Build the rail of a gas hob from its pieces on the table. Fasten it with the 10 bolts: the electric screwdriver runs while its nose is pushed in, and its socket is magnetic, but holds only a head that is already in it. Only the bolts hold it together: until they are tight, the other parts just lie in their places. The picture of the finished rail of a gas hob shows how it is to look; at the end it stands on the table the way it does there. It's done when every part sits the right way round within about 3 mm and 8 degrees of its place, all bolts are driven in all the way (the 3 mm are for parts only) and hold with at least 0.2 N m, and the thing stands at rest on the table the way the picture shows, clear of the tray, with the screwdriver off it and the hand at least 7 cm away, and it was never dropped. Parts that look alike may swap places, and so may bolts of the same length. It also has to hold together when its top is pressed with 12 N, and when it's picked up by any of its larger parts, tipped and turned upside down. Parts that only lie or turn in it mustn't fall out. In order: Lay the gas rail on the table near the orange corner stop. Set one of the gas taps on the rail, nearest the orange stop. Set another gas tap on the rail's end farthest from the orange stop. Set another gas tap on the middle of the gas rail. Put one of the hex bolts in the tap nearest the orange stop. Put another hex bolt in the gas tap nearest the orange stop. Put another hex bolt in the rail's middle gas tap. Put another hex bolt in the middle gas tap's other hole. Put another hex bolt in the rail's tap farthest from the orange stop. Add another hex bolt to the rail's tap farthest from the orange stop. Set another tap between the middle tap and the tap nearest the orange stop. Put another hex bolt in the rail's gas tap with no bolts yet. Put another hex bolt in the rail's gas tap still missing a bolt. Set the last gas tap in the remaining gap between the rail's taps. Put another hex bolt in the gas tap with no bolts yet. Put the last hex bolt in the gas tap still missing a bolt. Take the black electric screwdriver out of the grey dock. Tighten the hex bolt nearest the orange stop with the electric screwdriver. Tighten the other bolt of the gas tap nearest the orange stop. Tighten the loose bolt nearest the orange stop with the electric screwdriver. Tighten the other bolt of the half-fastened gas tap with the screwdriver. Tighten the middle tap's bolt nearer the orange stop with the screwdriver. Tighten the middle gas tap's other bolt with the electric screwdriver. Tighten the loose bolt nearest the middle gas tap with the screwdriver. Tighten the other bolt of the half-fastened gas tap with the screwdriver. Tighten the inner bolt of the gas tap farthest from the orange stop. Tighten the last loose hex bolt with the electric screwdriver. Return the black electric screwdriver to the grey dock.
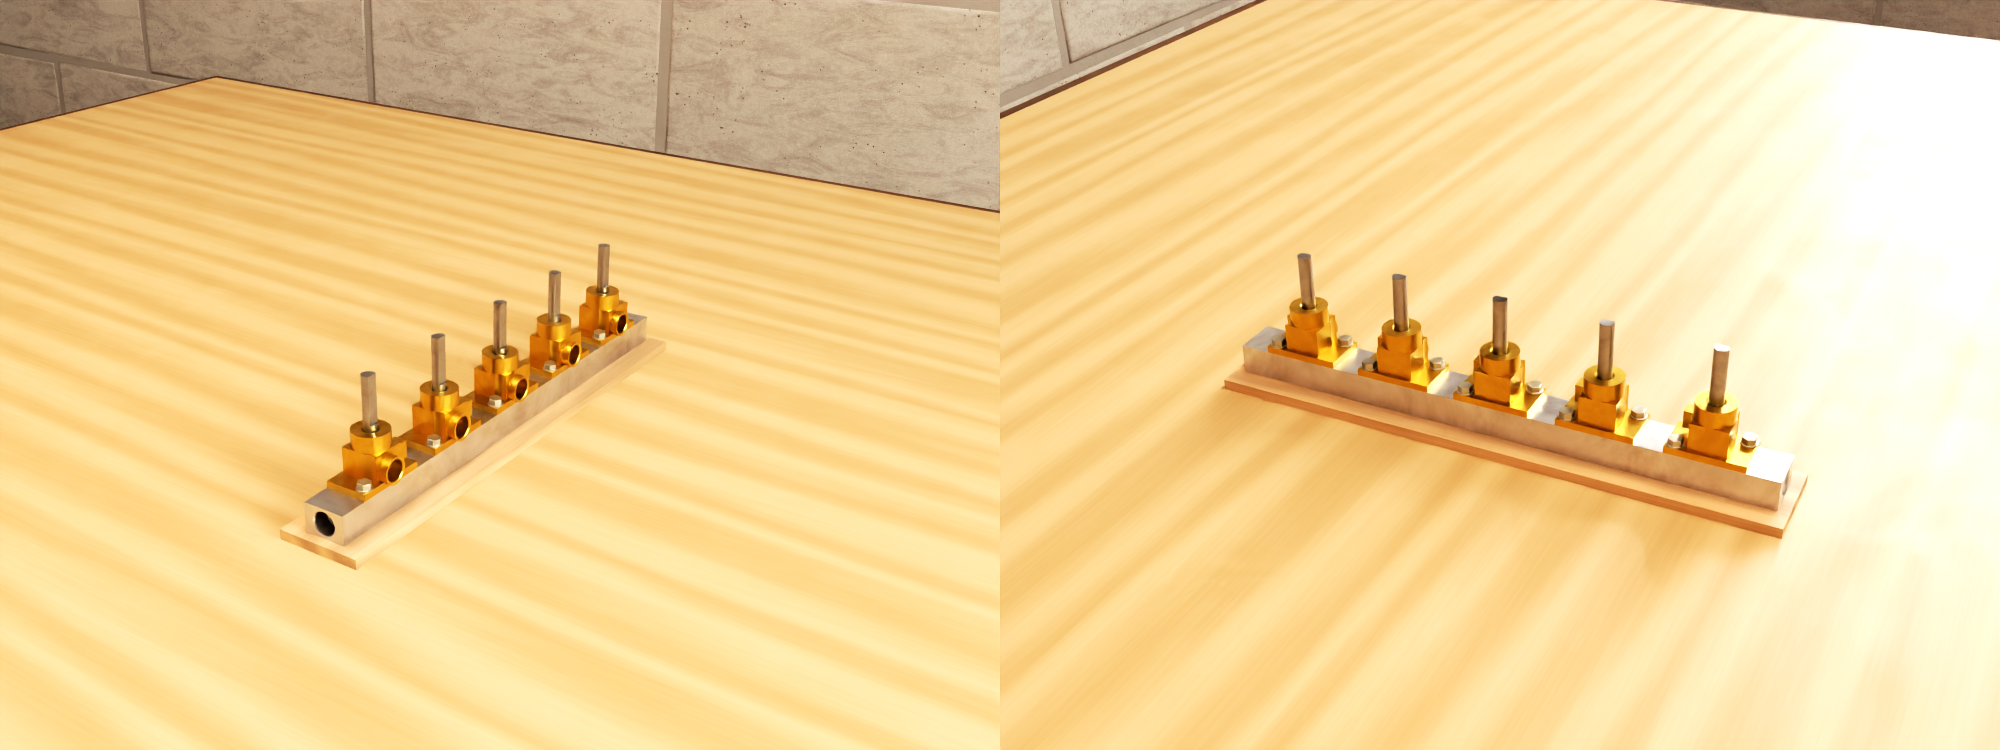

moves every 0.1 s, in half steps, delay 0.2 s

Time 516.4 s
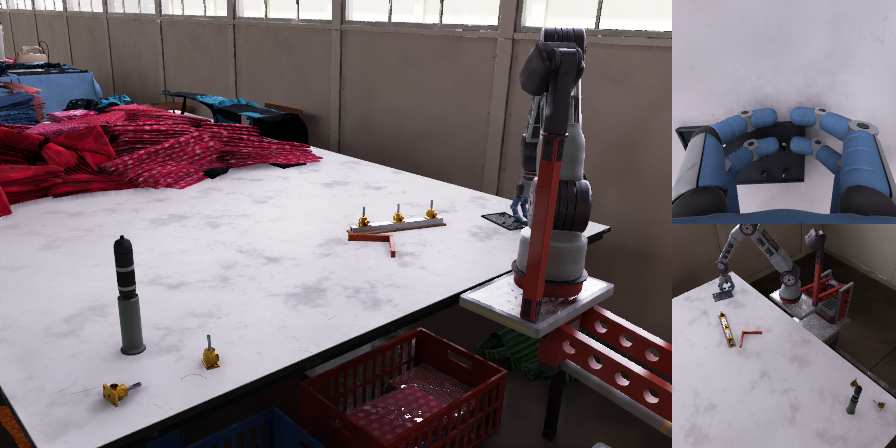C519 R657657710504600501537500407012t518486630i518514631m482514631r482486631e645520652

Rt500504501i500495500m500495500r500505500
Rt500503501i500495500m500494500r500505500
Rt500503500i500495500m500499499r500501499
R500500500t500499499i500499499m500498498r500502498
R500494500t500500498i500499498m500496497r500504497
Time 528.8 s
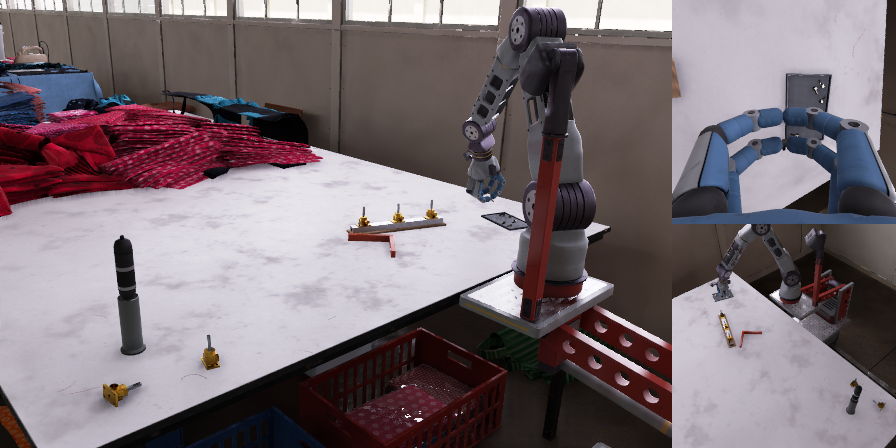C519 R622637711524593526583466544000t518492630i518507630m482510631r482490631e622508633

R472504491496466486500
R472504491496466484500
R474504489496466484500
R476502489496466484500
R476502489496468484500
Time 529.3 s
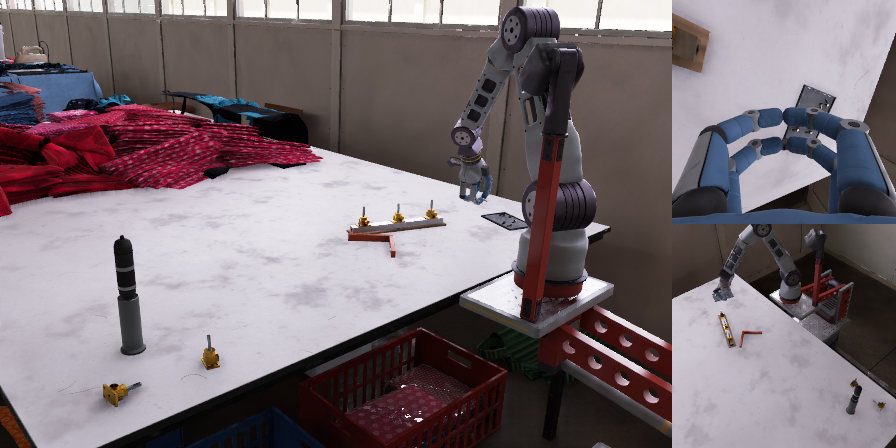C519 R614638709528591532560458568000t518492630i518507630m482510631r482490631e618508632

R478504489494468482500
R478504489494468482500
R478504487494466482500
R480504486494468482500
R480506488494468482500
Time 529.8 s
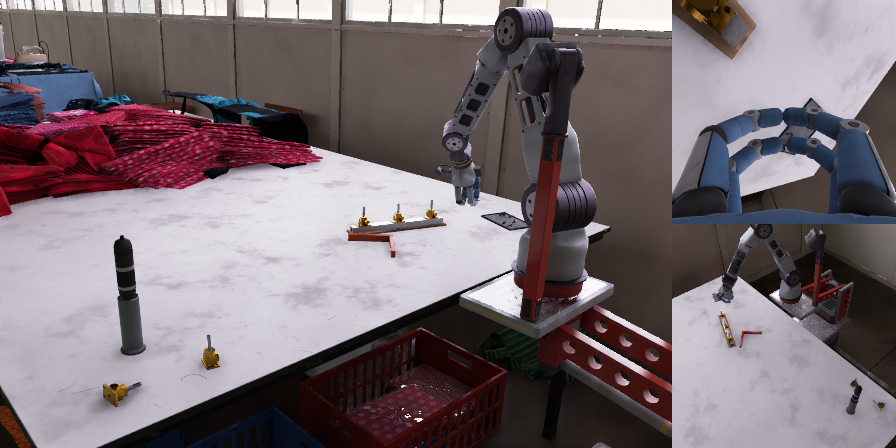C519 R608638706532588536529455584000t518492630i518507630m482510631r482490631e613509631

R480504488494468482500
R482504488492468482500
R484504488492468482500
R484506488494468480500
R484504488494470480500
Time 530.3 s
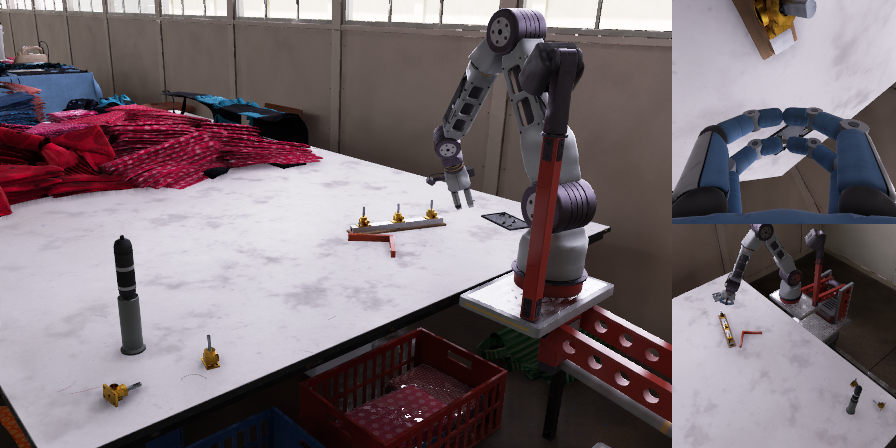C519 R603639702535584540494459591000t518492630i518507630m482510631r482490631e609509630

R486504488492470480500
R486504486492470480500
R486504486491470478500
R488504488491470478500
R490504488489470478500
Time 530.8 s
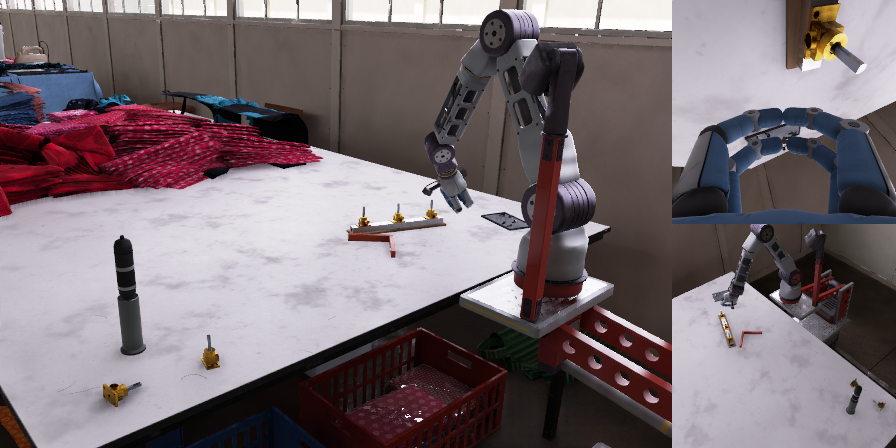C519 R599640699538581545462469587000t518492630i518507630m482510631r482490631e605510629

R490502488489470478500
R490502490491472478500
R490502490491472478500
R490502490489472476500
R492502490489472476500
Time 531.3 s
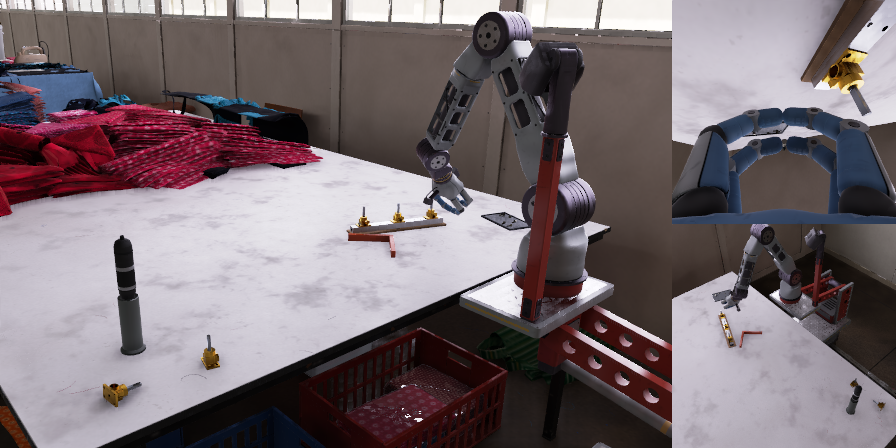C519 R596641696542576549435487575000t518492630i518507630m482510631r482490631e601511629

R492502490489472476500
R492500492489474476500
R490500492489474476500
R492500492489474476500
R494498492487474476500
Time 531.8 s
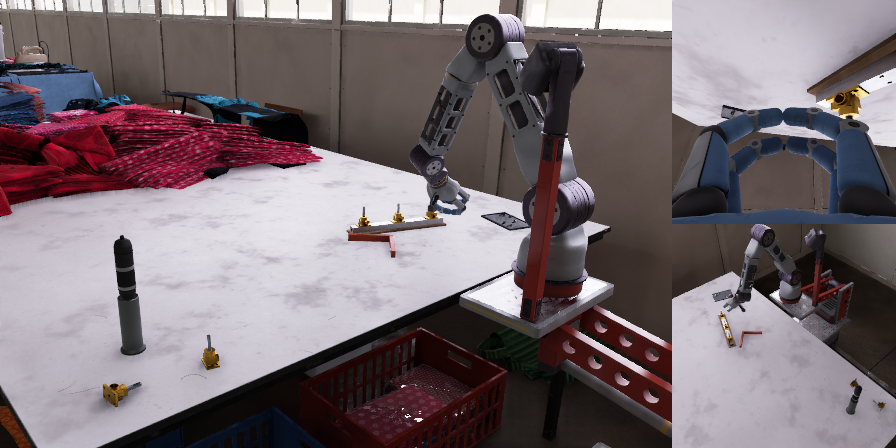C519 R594641694545572553417511555000t518492630i518507630m482510631r482490631e596513628

R492498494487474476500
R492498494487474474500
R492498494489474474500
R494496494489476474500
R494496496487476474500
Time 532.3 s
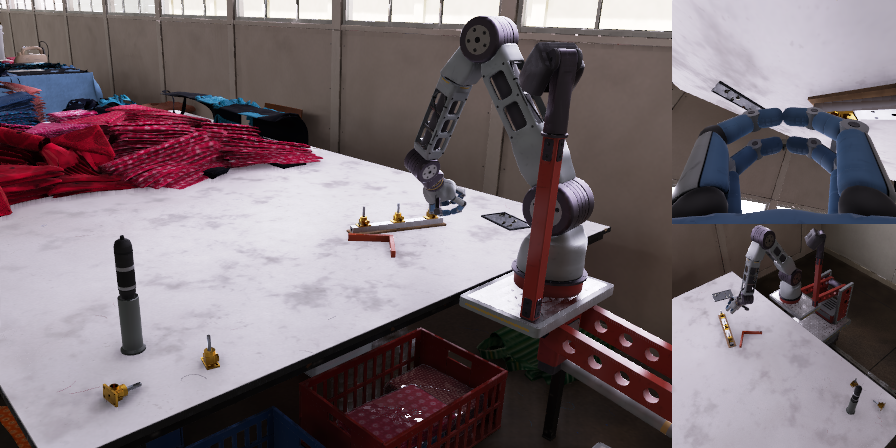C519 R592640692548567557412536532000t518492630i518507630m482510631r482490631e593514627

R492494496487476474500
R492494496487476474500
R492494496487478472500
R492494498487478472500
R490492498485478472500
